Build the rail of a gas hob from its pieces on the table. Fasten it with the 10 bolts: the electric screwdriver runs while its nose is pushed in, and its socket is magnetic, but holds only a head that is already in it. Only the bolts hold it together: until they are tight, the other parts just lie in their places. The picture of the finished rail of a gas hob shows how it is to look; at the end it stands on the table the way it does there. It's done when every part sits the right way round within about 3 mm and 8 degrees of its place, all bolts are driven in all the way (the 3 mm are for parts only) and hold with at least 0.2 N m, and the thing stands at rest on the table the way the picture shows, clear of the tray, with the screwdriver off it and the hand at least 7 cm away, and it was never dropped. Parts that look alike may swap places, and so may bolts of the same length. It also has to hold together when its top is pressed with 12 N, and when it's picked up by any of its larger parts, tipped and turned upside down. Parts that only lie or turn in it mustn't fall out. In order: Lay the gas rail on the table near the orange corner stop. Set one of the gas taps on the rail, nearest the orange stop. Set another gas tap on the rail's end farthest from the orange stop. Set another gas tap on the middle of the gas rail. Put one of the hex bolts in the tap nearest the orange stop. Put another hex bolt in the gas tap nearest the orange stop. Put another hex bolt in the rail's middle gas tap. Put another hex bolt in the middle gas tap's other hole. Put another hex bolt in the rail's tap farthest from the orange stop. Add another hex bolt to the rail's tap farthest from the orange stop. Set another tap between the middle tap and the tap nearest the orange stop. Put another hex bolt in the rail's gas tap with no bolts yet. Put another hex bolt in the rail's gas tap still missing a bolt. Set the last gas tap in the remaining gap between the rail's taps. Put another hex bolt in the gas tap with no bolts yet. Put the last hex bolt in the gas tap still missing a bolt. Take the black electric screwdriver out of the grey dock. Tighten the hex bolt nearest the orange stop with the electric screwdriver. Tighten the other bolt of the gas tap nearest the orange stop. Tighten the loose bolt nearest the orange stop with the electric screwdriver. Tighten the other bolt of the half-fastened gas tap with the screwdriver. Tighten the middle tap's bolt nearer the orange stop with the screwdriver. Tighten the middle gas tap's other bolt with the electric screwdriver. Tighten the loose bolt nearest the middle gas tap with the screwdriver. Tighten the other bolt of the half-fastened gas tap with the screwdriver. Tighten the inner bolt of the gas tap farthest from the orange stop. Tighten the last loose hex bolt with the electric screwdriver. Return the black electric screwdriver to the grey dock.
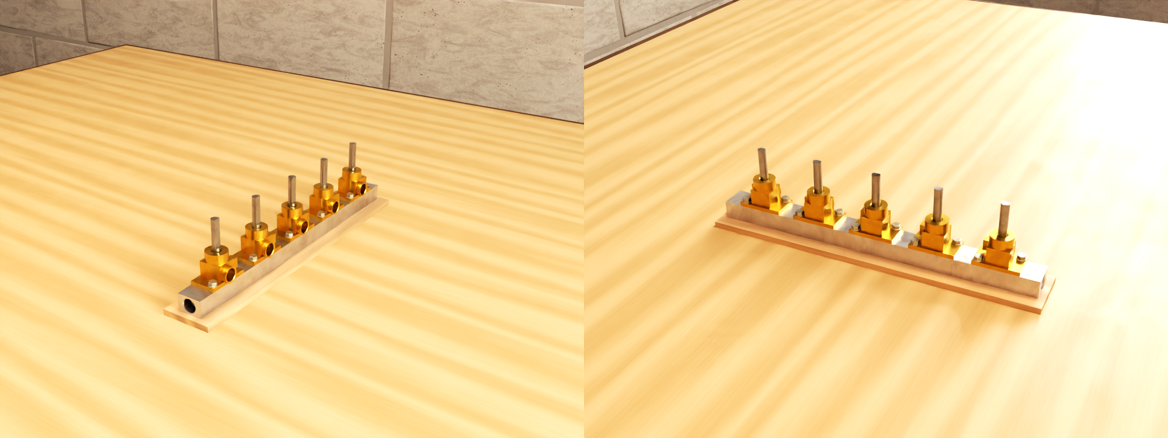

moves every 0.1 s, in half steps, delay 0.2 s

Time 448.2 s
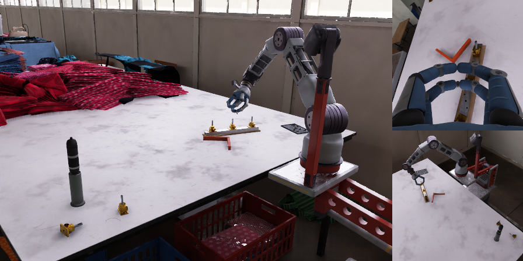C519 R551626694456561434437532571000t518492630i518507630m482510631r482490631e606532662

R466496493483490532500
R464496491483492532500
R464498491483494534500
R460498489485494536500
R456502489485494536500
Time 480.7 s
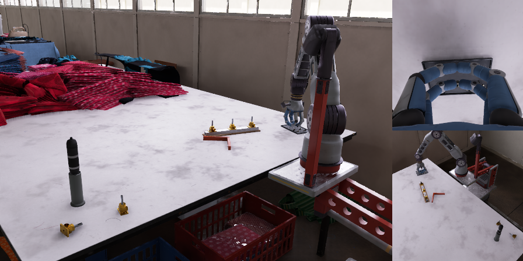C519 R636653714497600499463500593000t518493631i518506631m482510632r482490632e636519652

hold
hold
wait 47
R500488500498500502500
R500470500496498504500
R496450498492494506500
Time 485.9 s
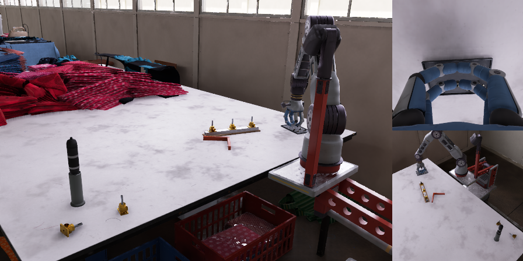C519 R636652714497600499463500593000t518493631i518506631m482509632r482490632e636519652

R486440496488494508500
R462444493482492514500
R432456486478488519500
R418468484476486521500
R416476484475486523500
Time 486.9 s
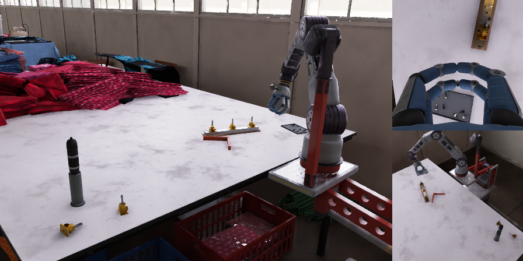C519 R609633707472589465444514581000t518493631i518506631m482509632r482490632e630520653

R434488490479488529500
R434488490479490529500
R434488490479490529500
R434490490479490529500
R432490490481492530500
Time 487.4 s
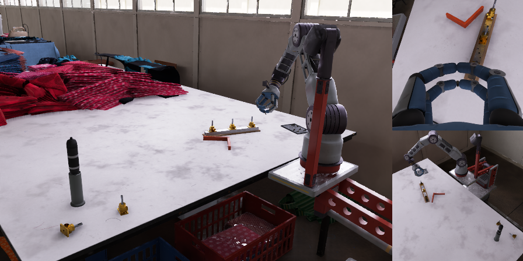C519 R591629704456571444432514572000t518493631i518506631m482509632r482490632e626528662

R430490490481494530500
R426490488481494530500
R420492488481494530500
R412494488481494530500
R418516488483496528500
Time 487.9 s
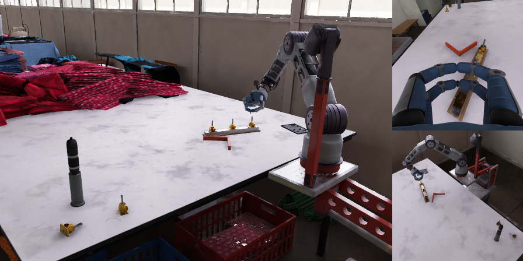C519 R571625700445546430423507564000t518493631i518506631m482509632r482490632e619538670

R432542490485496524500
R458558493490498516500
R482560496
R498548498498502502500
R502534500
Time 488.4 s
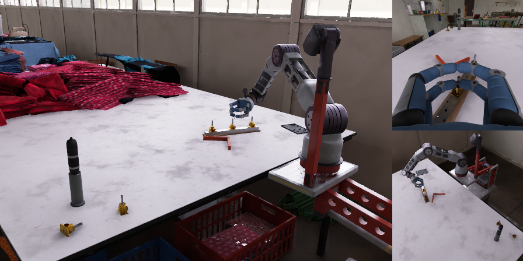C519 R554633698441525423420499560000t518493631i518506631m482509632r482490632e609553678

R502520500
R500514500
R500508500
R500504500
hold
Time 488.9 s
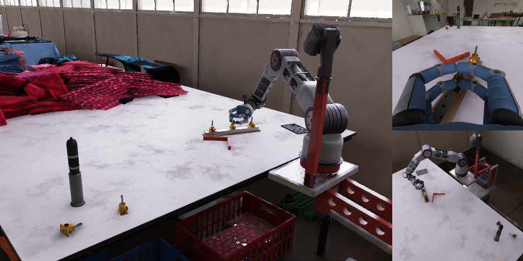C519 R554641698441524423421499561000t518493631i518506631m482509632r482490632e608559681

R500502498
hold
hold
hold
hold
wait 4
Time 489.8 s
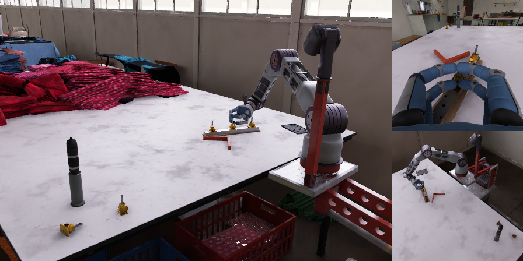C519 R554641697441524423421499561000t518493631i518506631m482509632r482490632e608559681

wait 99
R500506502
R500510502
R500510502
R500506500
R500506500
R500504500
hold
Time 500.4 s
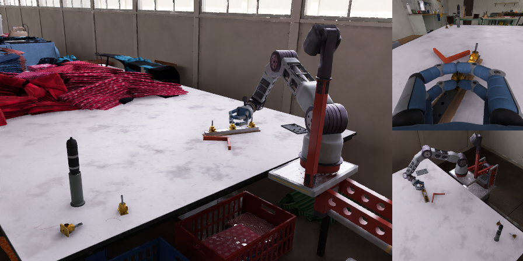C519 R554643698441524423421499561000t518493631i518506631m482509632r482490632e608560682

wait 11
R500502500
R500506500
R500508500
hold
hold
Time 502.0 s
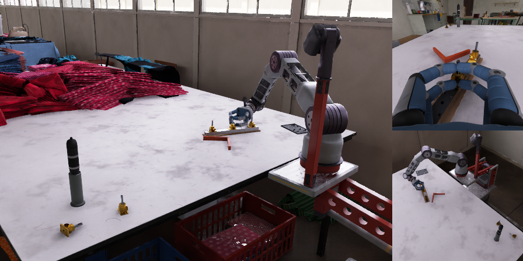C519 R554644698441524423421499561000t518493631i518506631m482509632r482490632e608561682

hold
hold
hold
hold
hold
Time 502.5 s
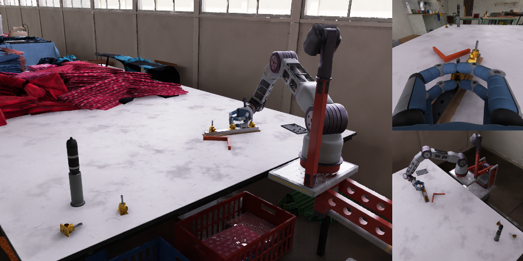C519 R554644698441524423421499561000t518493631i518506631m482509632r482490632e608562682

hold
hold
hold
hold
hold
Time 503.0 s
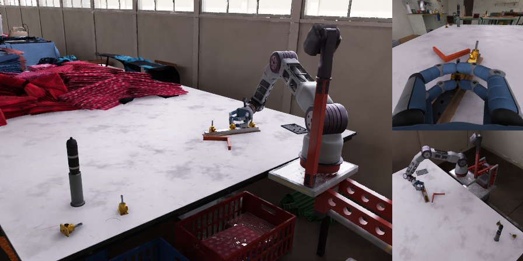C519 R554644698441524423421499561000t518493631i518506631m482509632r482490632e608562682

hold
hold
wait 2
R500502500
R500504500
R500506500502500502500
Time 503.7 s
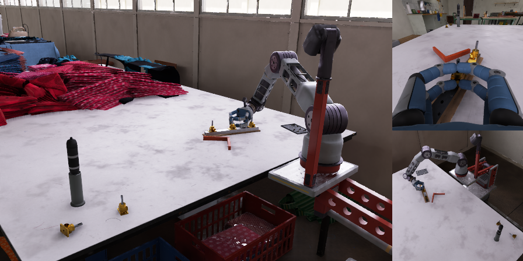C519 R554644698441524423421499561000t518493631i518506631m482509632r482490632e608562682

R500506498
Rt500500499i500499499m500496498r500504498
Rt500498499i500502499m500499498r500501498
Rt500496500i500506500m500502499r500499499
Rr500498499
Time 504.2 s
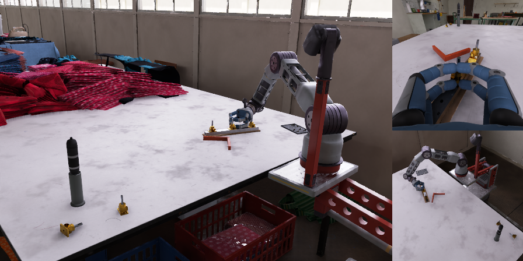C519 R554646698440524424421498561000t518493630i518505630m482509632r482490632e608562682

hold
hold
R500494500t500499500i500501500
R500486500
R500474500
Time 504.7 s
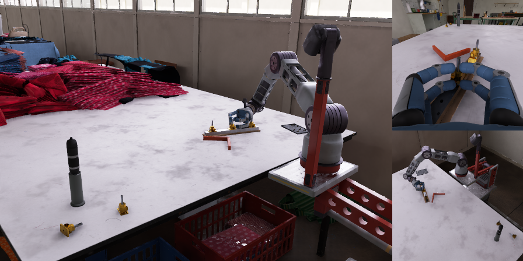C519 R554645698440524424421498561006t518489630i518511631m482511631r482488631e608562682

R500462500
R500452500
R500448500
R500452500
R500458500
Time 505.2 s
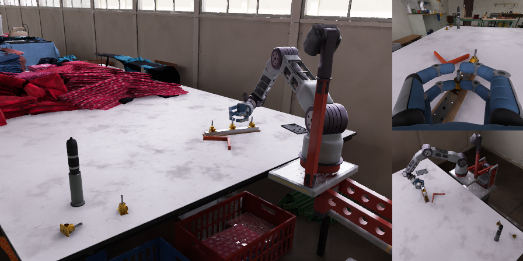C519 R554636698440525424421498561007t518488630i518511631m482511631r482488631e609556680

R500474500
hold
R500500500
hold
hold
hold
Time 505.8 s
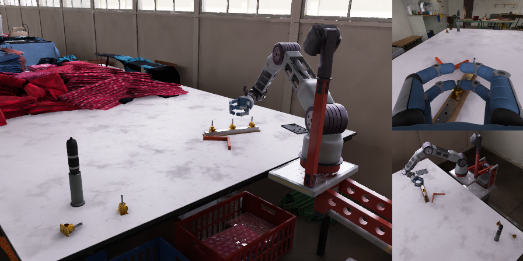C519 R554629698440525424421498561007t518488630i518511631m482511631r482488631e609551677

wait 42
R500490500498502496500t500498500i500503500m500503500r500498500
R498470502494504488500
R512458504491506474500t500498500
R536458505493510458500i500501500
R560468507495518442500
R576486508498528428500
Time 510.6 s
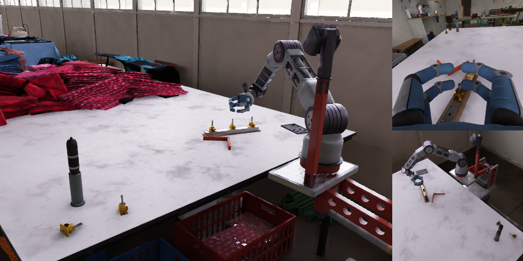C519 R555624698441527424423508563011t518487630i518514631m482514631r482487631e610547675

R582502508504534420500
R578508508508540418500
R574508510512546422500
R572508512514550426500
R572508514516556430500
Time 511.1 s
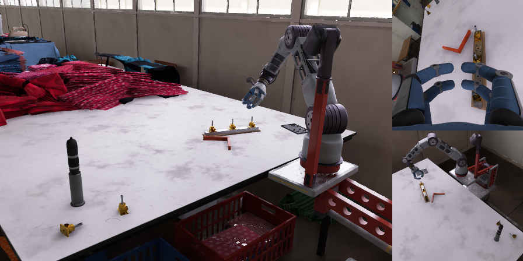C519 R574622700452563440462547580012t518486630i518514631m482514631r482486631e619529662

R574508514520562433500
R576504514523566441500
R578504514523570447500
R582502516523576453500
R586502516523580461500
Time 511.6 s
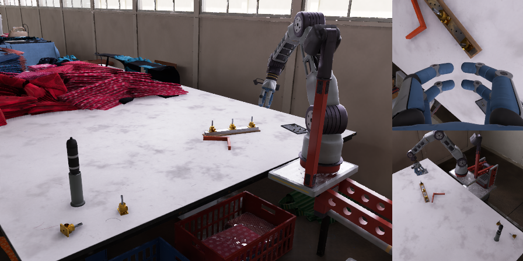C519 R594624705477593472538535586012t518486630i518514631m482514631r482486631e623515645

R590500514519584470500
R594500512515586478500
R600498512510590486500
R604500509504592492500
R606500507502590496500
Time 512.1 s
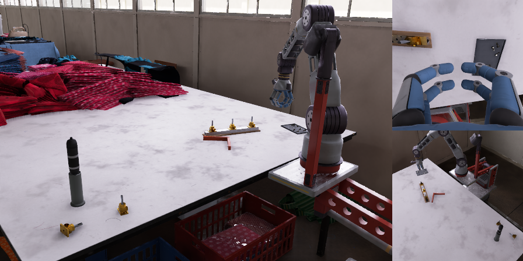C519 R619625710499600498593502537012t518486630i518514631m482514631r482486631e628508634

R606500503502590498500
R602514502502588498500
R592540500502584498500
R568568496502580498500
R538588493502574498500
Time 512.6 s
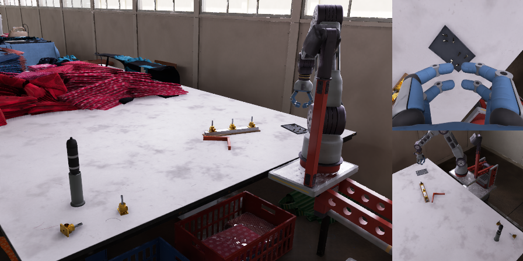C519 R647626712502600501589499455012t518486630i518514631m482514631r482486631e638509634

R514592492502564498500
R504582494502550498500
R500562494502534498500
R500542496502518498500
R500526498502508500500
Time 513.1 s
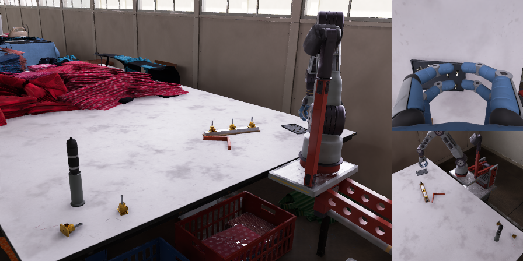C519 R657647710503600501546499411012t518486630i518514631m482514631r482486631e644515646

R500516500500504500500
R500510500
R500506500
R500504500
hold
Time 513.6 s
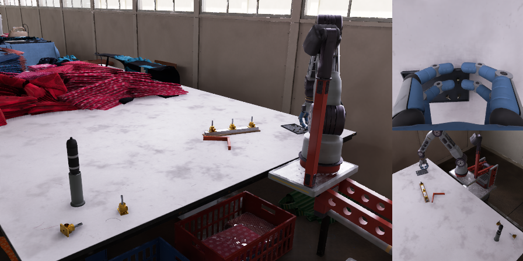C519 R657654710504600501537500407012t518486630i518514631m482514631r482486631e644518650

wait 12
R500502500
R500508498
R500512498
R500512500
R500510500
